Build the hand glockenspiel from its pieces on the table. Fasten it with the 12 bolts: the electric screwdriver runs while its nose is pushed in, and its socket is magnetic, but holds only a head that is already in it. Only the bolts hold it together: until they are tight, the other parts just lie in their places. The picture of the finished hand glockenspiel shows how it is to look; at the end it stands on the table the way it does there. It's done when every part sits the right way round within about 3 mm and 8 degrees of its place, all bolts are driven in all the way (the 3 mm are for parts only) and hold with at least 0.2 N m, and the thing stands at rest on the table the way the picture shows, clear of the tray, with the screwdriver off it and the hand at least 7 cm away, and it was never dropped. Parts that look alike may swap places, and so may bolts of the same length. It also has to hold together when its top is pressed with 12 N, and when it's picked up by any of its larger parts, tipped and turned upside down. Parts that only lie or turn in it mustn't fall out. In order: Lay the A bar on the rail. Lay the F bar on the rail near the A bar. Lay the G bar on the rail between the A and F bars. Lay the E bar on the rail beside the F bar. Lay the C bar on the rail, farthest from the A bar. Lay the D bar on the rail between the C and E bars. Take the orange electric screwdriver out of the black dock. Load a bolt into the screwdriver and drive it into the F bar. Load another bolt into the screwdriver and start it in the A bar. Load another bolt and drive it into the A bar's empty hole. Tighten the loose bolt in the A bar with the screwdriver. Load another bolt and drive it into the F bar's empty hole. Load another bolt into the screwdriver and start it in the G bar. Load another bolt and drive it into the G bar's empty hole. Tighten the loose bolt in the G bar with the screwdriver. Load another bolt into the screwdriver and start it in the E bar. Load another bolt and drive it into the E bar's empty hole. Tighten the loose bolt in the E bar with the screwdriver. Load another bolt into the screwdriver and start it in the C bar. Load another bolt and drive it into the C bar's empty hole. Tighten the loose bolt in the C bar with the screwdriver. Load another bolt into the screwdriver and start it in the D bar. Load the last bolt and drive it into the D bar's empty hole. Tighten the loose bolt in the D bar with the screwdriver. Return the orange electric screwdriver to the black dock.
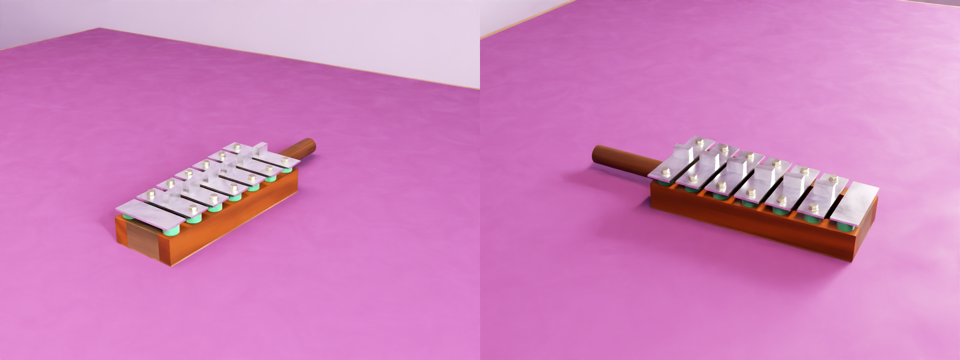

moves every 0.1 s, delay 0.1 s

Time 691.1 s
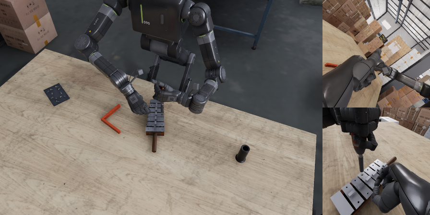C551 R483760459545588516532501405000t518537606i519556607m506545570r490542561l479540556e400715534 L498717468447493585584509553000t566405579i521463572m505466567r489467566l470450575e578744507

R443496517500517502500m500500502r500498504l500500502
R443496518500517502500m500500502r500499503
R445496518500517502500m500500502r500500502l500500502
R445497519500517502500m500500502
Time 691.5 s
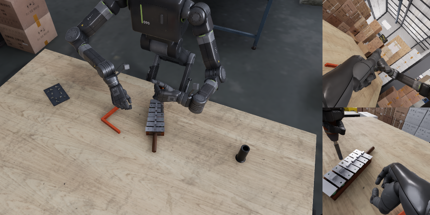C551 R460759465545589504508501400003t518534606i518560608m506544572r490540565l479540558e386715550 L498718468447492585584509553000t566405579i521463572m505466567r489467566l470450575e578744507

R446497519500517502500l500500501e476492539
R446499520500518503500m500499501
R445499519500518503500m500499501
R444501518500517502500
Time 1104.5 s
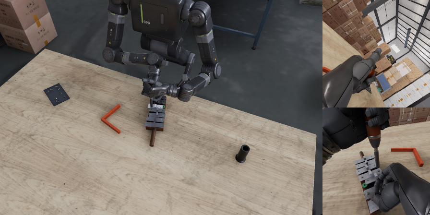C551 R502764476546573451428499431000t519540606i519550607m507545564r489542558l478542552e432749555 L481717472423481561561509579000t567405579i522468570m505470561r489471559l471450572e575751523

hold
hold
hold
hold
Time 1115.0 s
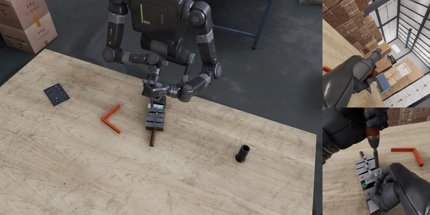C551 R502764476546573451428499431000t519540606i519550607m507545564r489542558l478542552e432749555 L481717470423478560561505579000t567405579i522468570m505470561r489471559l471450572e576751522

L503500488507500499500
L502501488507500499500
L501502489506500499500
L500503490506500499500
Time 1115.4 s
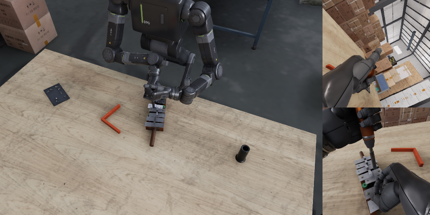C551 R502764476546573451428499431000t519540606i519550607m507545564r489542558l478542552e432749555 L483718465423473558561497579000t567405579i522468570m505470561r489471559l471450572e577750520

L500503490506500499500
L499503491505500499500
L498503493504500498500
L498503496503500499500
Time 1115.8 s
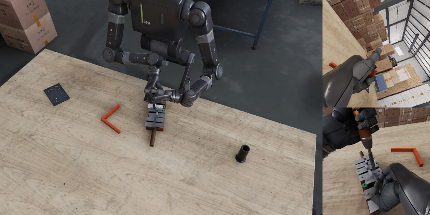C551 R502764476546573451428499431000t519540606i519550607m507545564r489542558l478542552e432749555 L483719461423469556561490579000t567405579i522468570m505470561r489471559l471450572e576749518

L499504498
L499503500
L499502501500500499500
hold
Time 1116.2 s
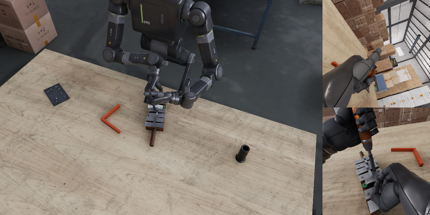C551 R502764476546573451428499431000t519540606i519550607m507545564r489542558l478542552e432749555 L483721461423468555561488579000t567405579i522468570m505470561r489471559l471450572e576750518

hold
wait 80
L500500501
hold
L501501502
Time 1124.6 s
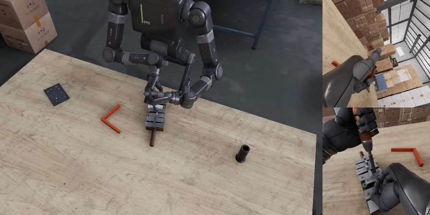C551 R502764476546573451428499431000t519540606i519550607m507545564r489542558l478542552e432749555 L483721461423468555561488578000t567405579i522468570m505470561r489471559l471450572e577750519

L500501502
L500501502
L499500502
L499499502
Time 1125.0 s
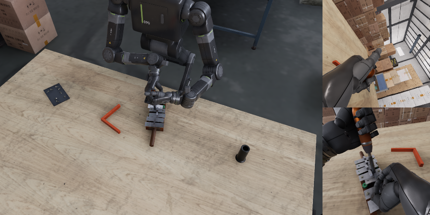C551 R502764476546573451428499431000t519540606i519550607m507545564r489542558l478542552e432749555 L484722462423468555561488579000t567405579i522468570m505470561r489471559l471450572e577750520

L499499502
L499499502
L499499502
L499498502
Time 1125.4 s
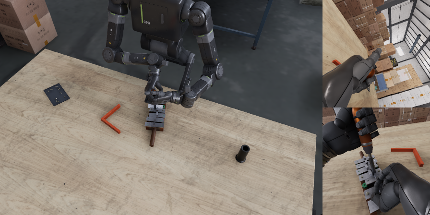C551 R502764476546573451428499431000t519540606i519550607m507545564r489542558l478542552e432749555 L484722463423468555561488578000t567405579i522468570m505470561r489471559l471450572e577750520

L499498502
L499499502
L499499502
L499499502
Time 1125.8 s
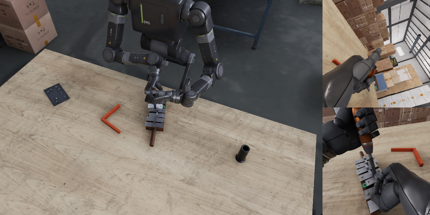C551 R502764476546573451428499431000t519540606i519550607m507545564r489542558l478542552e432749555 L484721464423468555561488578000t567405579i522468570m505470561r489471559l471450572e578750521

hold
L499500501
hold
hold
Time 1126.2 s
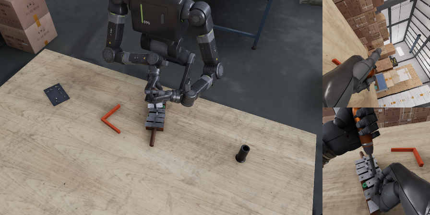C551 R502764476546573451428499431000t519540606i519550607m507545564r489542558l478542552e432749555 L484722464423468555561488578000t567405579i522468570m505470561r489471559l471450572e578750521

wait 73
R499503501
R499502502 L499498500
R498500505 L498496498
R498497508 L498494496500500500500
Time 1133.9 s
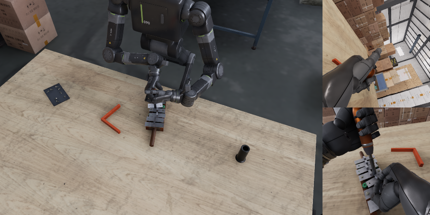C551 R502764476546574451428499431000t519540606i519550607m507545564r489542558l478542552e432749555 L484721464423468555561488578000t567405579i522468570m505470561r489471559l471450572e578750521

R498495513 L497493498
R499493517 L496492501499500500500
R498492520e496502507 L494492505497500500500
R498493520 L492493508496500500500
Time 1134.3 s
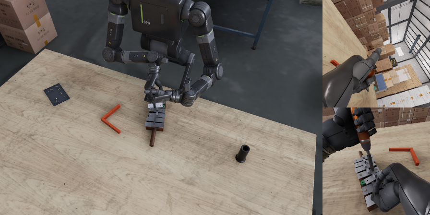C551 R502762482546574451428499431000t518540606i519550607m507545564r489542558l478542552e430750558 L483719463423468555561489579000t567405579i522468570m505470561r489471559l471450572e577750520

R498494517 L490495511495499500500
R498496512 L490496513494499500500
L489498514493500501500
R499499502 L489500513493500501500
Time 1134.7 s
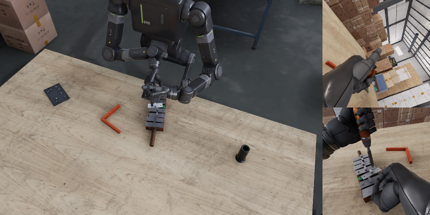C551 R501760488546574451428499431000t518540606i519550607m507545564r489542558l478542552e430751561 L480717468423472557560495580000t567405579i522468570m505470561r489471559l471450572e575751521

L488501513493500500500
L490501513494500500500
L491501513494500500500
L492502512495500500500
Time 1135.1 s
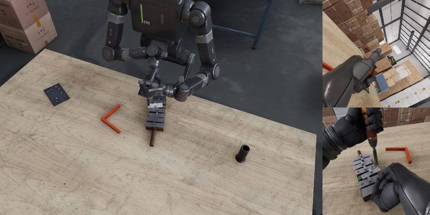C551 R501760488546574451428499431000t518540606i519550607m507545564r489542558l478542552e430751561 L476718473423476559560503580000t567405579i522468570m505470561r489471559l471450572e573752524

L492502510495500500500
L493503509496500500500
L495504506497500500500
L497506503
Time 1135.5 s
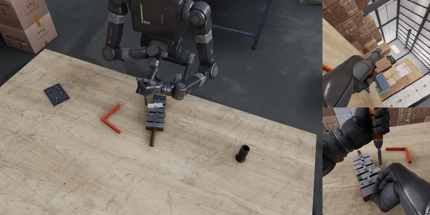C551 R501760488546574451428499431000t518540606i519550607m507545564r489542558l478542552e430751561 L473720477423479561560508579000t567405579i522468570m505470561r489471559l471450572e571753526

L499505501
L499503501
hold
L499500500
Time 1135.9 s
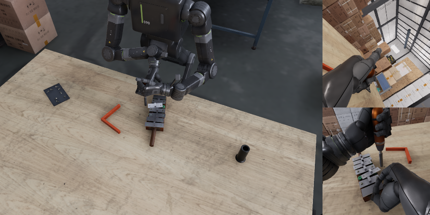C551 R501760488546574451428499431000t518540606i519550607m507545564r489542558l478542552e430751561 L473721478423479561560509579000t567405579i522468570m505470561r489471559l471450572e571754527

L499500500
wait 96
L500500500
L500502499
L500504499
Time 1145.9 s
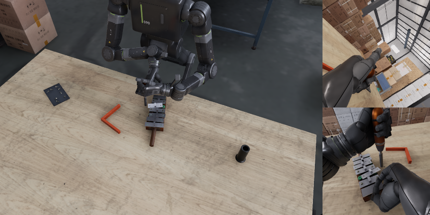C551 R501760488546574451428499431000t518540606i519550607m507545564r489542558l478542552e430751561 L473722478423479561560509579000t567405579i522468570m505470561r489471559l471450572e571754528

L500504499
L500503500
L500502501
L501501502
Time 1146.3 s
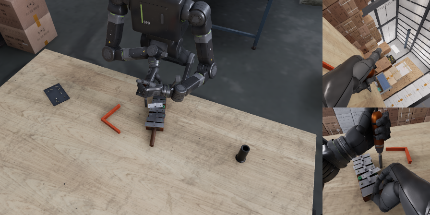C551 R501760488546574451428499431000t518540606i519550607m507545564r489542558l478542552e430751561 L473724477423479561560509579000t567405579i522468570m505470561r489471559l471450572e570754528

hold
L502499501
L502499501
L502499502
